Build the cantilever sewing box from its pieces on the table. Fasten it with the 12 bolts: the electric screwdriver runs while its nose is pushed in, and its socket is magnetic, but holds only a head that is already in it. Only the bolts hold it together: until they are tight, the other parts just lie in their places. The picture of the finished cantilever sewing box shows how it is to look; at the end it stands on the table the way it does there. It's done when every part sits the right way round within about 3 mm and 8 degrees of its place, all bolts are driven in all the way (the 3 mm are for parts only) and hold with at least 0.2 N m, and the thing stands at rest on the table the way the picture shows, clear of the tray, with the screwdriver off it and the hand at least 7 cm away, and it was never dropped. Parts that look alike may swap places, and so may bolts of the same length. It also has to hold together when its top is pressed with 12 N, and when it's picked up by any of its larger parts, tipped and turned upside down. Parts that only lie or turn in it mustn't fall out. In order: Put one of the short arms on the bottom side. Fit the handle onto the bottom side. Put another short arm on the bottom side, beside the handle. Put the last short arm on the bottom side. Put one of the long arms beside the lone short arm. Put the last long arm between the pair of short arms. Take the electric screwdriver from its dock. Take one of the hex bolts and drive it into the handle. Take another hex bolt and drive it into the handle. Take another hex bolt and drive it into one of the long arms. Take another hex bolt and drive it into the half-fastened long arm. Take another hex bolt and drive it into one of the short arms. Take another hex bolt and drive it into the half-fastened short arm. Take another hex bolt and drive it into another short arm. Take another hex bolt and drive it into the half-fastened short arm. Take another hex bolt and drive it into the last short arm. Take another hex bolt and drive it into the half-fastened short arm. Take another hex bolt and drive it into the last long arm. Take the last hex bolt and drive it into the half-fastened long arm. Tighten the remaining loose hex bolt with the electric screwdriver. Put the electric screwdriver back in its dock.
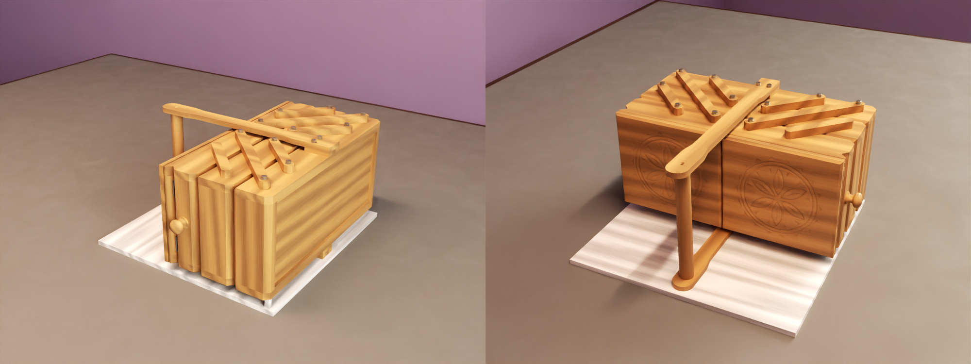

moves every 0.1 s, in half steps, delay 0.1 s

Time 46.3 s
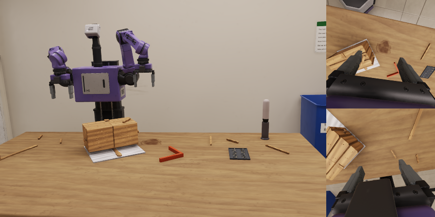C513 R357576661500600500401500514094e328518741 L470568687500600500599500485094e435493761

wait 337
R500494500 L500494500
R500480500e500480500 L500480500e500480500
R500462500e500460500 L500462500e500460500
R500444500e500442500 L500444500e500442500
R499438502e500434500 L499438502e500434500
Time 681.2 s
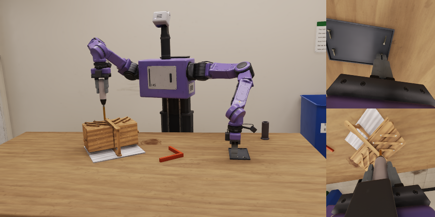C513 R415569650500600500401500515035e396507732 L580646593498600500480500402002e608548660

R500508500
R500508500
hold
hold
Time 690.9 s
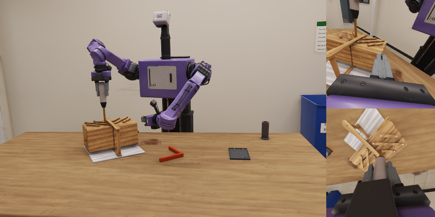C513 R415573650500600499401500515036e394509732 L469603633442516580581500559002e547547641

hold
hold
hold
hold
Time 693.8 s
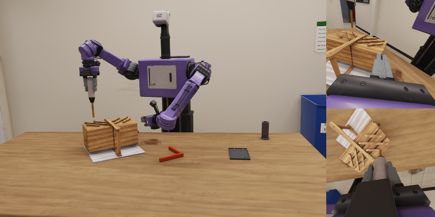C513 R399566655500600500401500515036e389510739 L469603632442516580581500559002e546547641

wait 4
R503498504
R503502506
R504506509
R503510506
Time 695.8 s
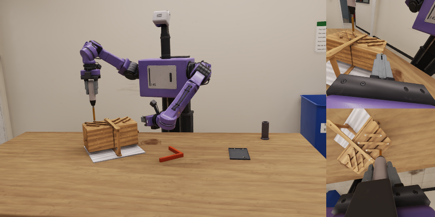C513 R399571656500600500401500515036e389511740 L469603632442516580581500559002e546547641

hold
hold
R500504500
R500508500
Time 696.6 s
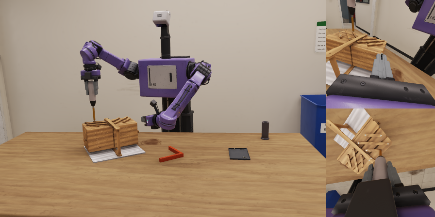C513 R399572656500600500401500515036e388511739 L469603633442516580581500559002e546547641

R499510502
hold
hold
R500508500
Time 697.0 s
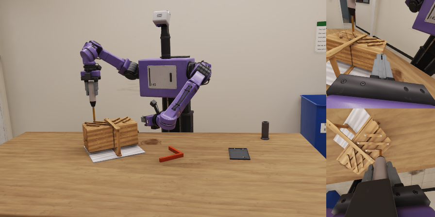C513 R399572656500600500401500515036e388511740 L469603633442516580581500559002e546547641

hold
hold
hold
hold
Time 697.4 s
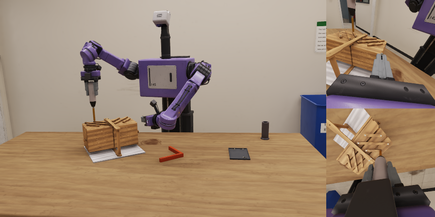C513 R399572656500600500401500515036e388511740 L469603633442516580581500559002e546547641

R500508500
hold
hold
hold
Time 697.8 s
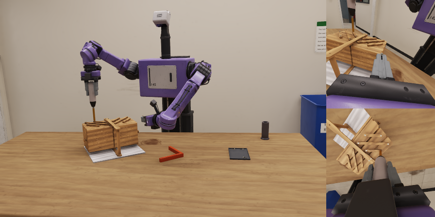C513 R399572656500600500401500515036e388511740 L469603633442516580581500559002e546547641

R500508500
hold
hold
R499508502
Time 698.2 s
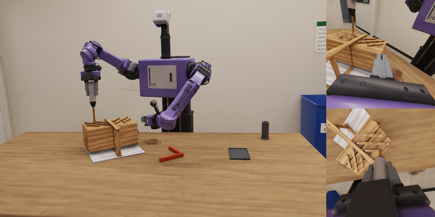C513 R399573656500600500401500515036e388511740 L469603633442516580581500559002e546547641

hold
hold
R500508500
hold
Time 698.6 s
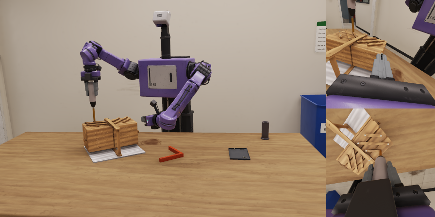C513 R399573656500600499401500515036e388511740 L469603633442516580581500559002e546547641

hold
R500508500
hold
hold
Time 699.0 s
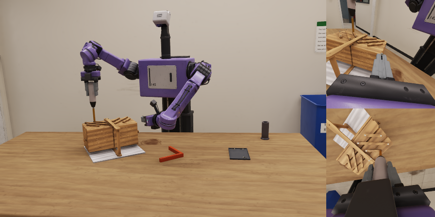C513 R399573656500600500401500515036e388512740 L469603633442516580581500559002e546547641

hold
hold
hold
hold
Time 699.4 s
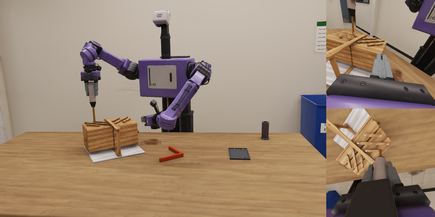C513 R399573656500600499401500515036e388511740 L469603633442516580581500559002e546547641

hold
hold
hold
hold
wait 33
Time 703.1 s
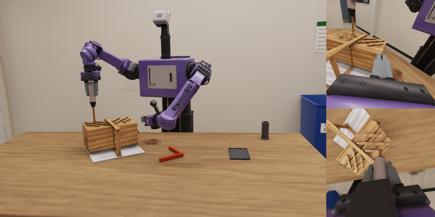C513 R399573656500600500401500515036e388511740 L469603633442516580581500559002e546547641

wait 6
R500498500
R500486500
R502474501
R502466501
R507440499e512484500
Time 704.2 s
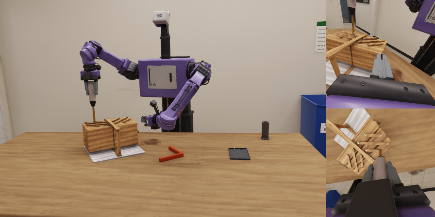C513 R399570656501600500401501515036e389510740 L468603632442516580581500559002e546547641

R515416497
R535412490
R557424479
R584448468
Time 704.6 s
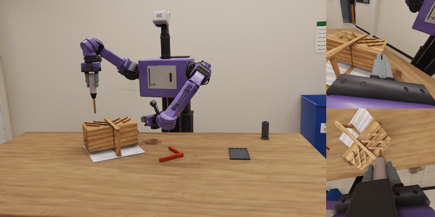C513 R402559655500600500401500515036e391507739 L468603633442516580581500559002e546547641

R605470462e549474452
R619484458
R624492456
R625496455
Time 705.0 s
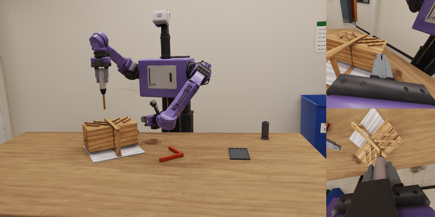C513 R419554649500600500401500515036e399502733 L469603632442516580581500559002e546547641

R626500453e568492439
R626500453
R625498455
R624498456
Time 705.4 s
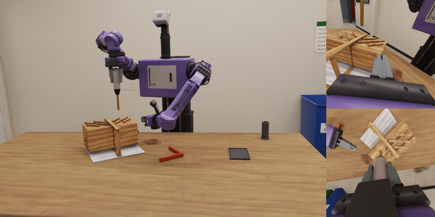C513 R439555642500600500401500515036e410500723 L469603632442516580581500559002e546547641

R624498456e585510441
R622500457
R616502459
R593506467
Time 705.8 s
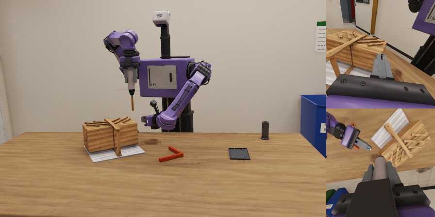C513 R458555634500600500401500515036e424501713 L469603632442516580581500559002e546547641

R564510478
R534508489
hold
hold
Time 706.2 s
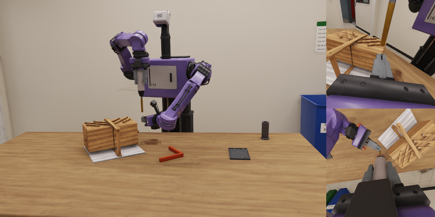C513 R469556631500600500401500515036e434504708 L469603632442516580581500559002e546547641

hold
hold
hold
hold
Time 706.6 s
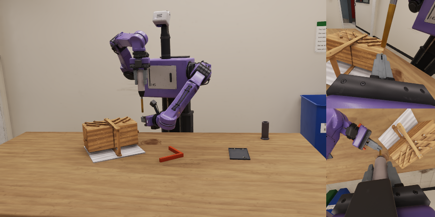C513 R469556631500600500401500515036e434504707 L469603632442516580581500559002e546547641

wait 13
R499498502
R499504506
R499510511
R500514509
R499514506
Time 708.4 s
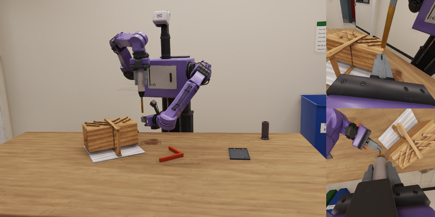C513 R469558631500600500401500515036e433504708 L469603632442516580581500559002e546547641

R501514503
R501514503
R501512503e491506495 L502498501
R499512502
